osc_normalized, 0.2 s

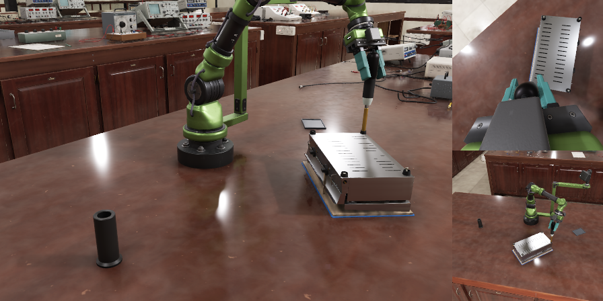R 393 242 266, 45 -25 -86, -50 -87 0, 39. Camera 789 -906 479, -58 74 -35, 79 62 0

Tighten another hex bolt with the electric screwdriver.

[0.000, 0.000, 0.000, 0.000, 0.000, 0.000, 0.38]
